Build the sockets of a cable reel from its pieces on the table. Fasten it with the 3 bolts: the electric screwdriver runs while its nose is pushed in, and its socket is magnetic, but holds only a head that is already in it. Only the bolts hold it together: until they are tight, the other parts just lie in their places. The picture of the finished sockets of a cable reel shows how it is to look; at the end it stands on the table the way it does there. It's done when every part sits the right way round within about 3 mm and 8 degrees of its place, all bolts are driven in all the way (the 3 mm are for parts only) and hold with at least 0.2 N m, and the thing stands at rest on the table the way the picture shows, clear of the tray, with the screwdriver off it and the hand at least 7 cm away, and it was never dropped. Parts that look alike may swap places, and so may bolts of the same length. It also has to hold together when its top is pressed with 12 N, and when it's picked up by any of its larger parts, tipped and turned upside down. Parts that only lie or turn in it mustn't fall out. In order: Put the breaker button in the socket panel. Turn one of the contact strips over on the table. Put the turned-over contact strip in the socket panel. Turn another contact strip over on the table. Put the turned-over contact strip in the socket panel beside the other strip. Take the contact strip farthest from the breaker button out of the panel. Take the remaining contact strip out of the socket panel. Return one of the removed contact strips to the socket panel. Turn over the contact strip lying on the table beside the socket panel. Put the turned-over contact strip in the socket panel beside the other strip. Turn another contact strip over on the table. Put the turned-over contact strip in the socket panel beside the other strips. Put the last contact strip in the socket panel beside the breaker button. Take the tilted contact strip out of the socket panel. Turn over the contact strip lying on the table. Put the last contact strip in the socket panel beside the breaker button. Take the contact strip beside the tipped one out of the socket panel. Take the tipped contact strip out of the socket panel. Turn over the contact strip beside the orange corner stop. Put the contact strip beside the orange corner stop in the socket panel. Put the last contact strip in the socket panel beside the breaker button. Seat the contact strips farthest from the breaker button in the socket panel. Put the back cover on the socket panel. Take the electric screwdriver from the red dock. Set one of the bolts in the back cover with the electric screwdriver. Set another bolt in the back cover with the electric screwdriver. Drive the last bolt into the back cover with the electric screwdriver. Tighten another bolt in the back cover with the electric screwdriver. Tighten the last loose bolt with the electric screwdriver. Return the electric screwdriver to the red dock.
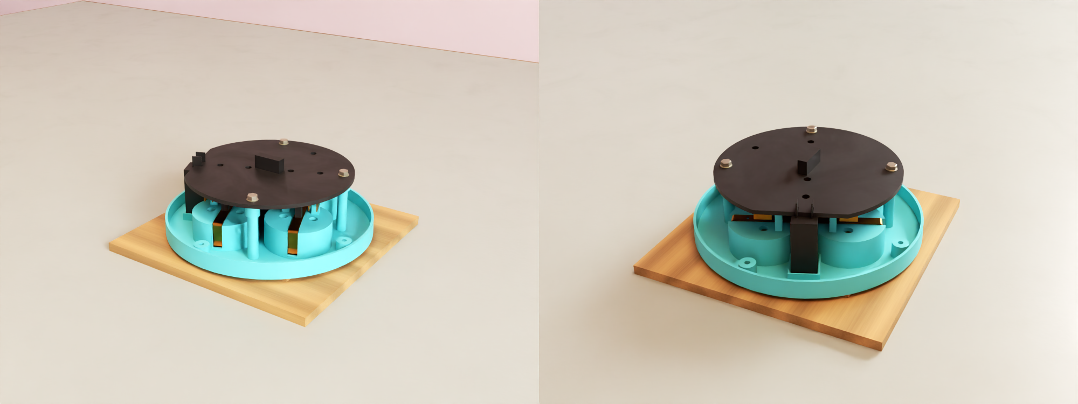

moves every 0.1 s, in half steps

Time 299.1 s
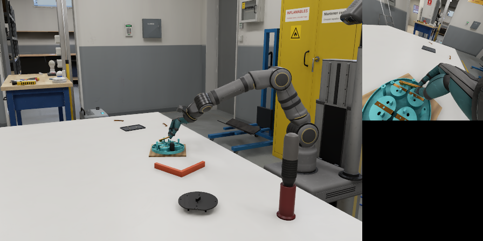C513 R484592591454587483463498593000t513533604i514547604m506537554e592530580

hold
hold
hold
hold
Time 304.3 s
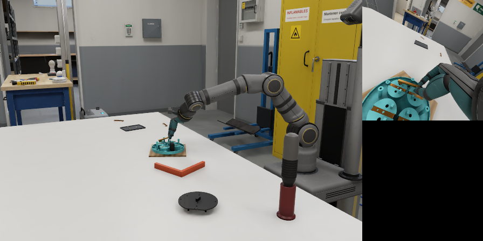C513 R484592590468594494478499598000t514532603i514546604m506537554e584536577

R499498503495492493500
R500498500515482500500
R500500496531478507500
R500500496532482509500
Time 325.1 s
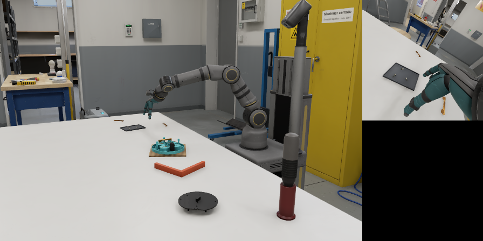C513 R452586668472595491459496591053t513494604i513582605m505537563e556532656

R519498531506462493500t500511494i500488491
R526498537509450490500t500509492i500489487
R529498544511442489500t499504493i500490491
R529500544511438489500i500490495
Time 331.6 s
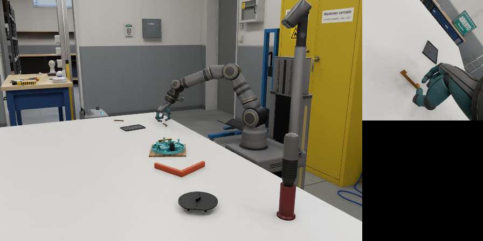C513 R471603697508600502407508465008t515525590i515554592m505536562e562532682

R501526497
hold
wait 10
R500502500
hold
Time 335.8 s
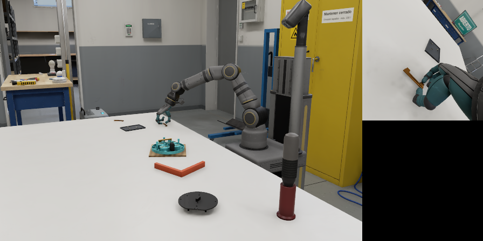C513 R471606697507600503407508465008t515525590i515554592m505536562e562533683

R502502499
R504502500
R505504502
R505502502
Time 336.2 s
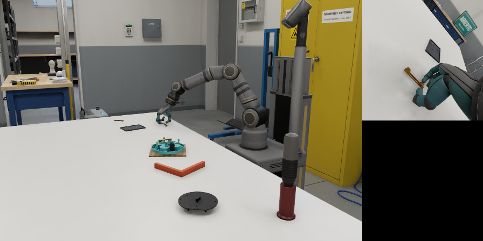C513 R472606697507600503407508464008t515525590i515554592m505536562e562532683

R505502502
R505500502i500499500
R505500502
R505498502
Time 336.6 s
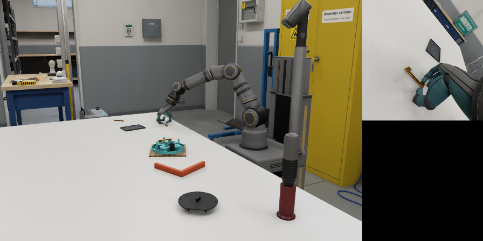C513 R473606697507600503407508464008t515525590i515554592m505536562e563532683

R505496502
R504494500i500499500
R504494500
R504494500
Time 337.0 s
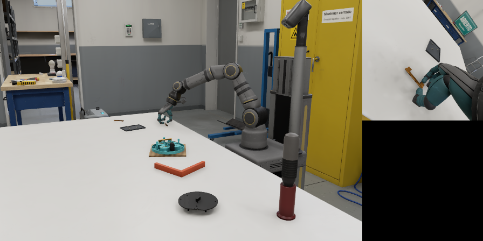C513 R474605697507600503407508464008t515525590i515553592m505536562e564532682

R505494502i500501500
hold
R504496500
R504496500
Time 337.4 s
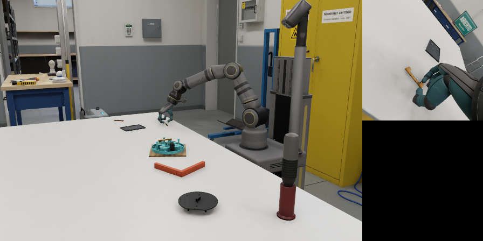C513 R474604698508600503407508464008t515525590i515554592m505536562e564531682

R503496501
R503494503i500499500
hold
R503496503
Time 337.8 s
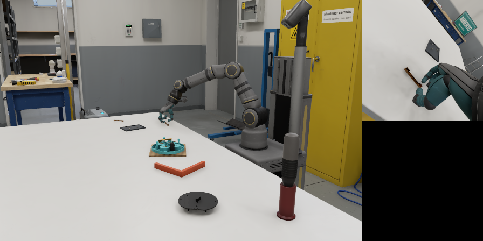C513 R475604698507600503407508464008t515525590i515554592m505536562e565531682

R503498501
R504498500
R503494501
R502482504505500502500
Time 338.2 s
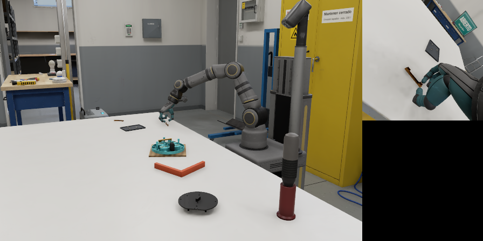C513 R476603698507600503407508464008t515525590i515554592m505536562e565531682

R495472504510500504500
R488464503520500507500
R485464500523500510500
R485470500523500510500
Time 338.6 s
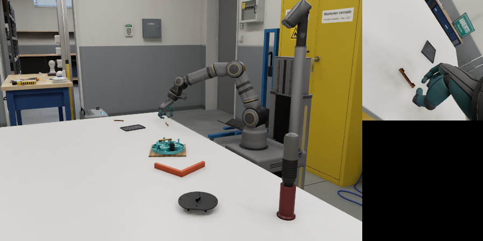C513 R474597699503599514407508465008t515525590i515554592m505536562e567529679

R491480499516500507500
hold
hold
R498498501503500501500
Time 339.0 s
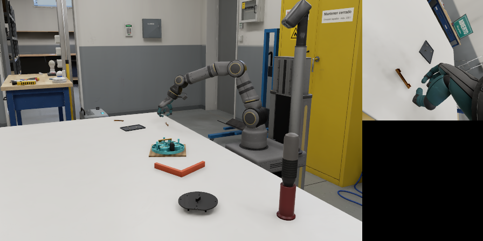C513 R473596699501598519406508466008t515525590i515554592m505536562e568528677

hold
hold
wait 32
Rt500499502i500502502
Rt500494508i498509509
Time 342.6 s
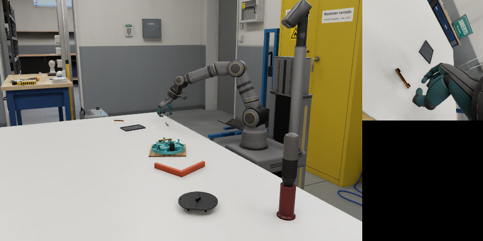C513 R473595699501598520406507466010t515524592i515555594m505536562e568528677

Rt500481514i498523513
Rt500472512i498530509
Rt498473505i500524502
hold
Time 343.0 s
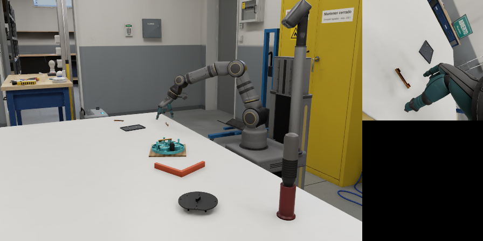C513 R473595699501598520406507466055t514494605i512587604m505536562e568528677

Rt499492498
hold
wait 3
Rt499501500i500499500
Rt499506501i500494501
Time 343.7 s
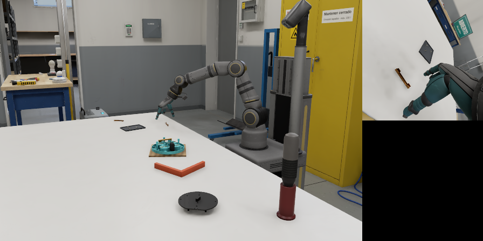C513 R473595699501598520406507466059t513490603i513588604m505536562e568528677

Rt500512501i500489501
Rt500515501i500485501
Rt500512500i500487500
Rt500511500i500488500
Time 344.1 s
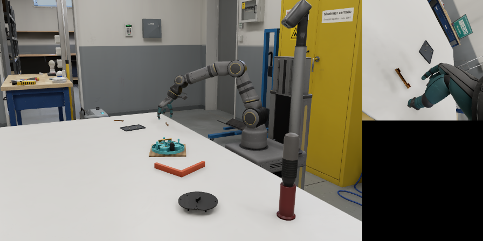C513 R473595699501598520406507466035t513506605i513571605m505536562e568528677

Rt500513500i500488500
Rt500512500i500488500
Rt500510500i500488500
Rt500509500i500495500
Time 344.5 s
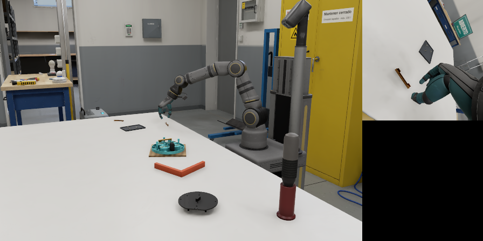C513 R473595699501598520406507466015t513519605i513556605m505536562e568528677

Rt500503500i500495500
Rt500504500
Rt500502499i500497499
Rt501513496i502487496m500500499
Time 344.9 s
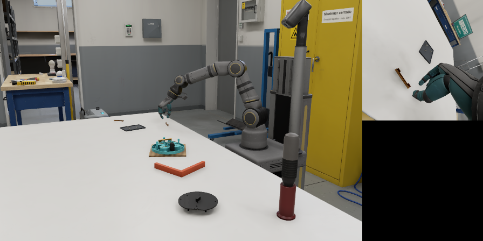C513 R473595699501598520406507466008t513524604i513552605m505536562e568528677

Rt502523491i504478491m500500497
Rt503527488i505475487
Rt502518492i503484492m500500497
Rt499491504i498511504m500500502
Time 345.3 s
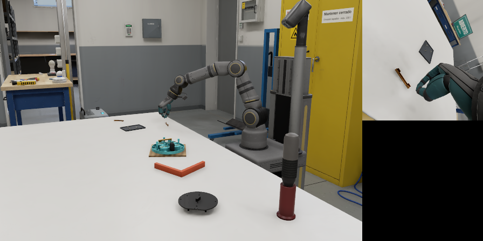C513 R473595699501598520406507466000t513535601i515542602m505537559e568528677

Rt500491503m500500502
hold
Rm500500502
hold
hold
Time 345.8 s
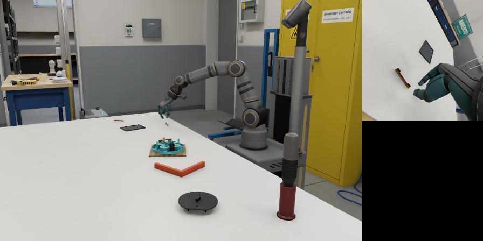C513 R473595699501598520406507466006t513526604i513552605m505537563e568528677

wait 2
R500502494t500501500i500499500
R503504481506502504500
R509508468514506507500
R512512456521508509500
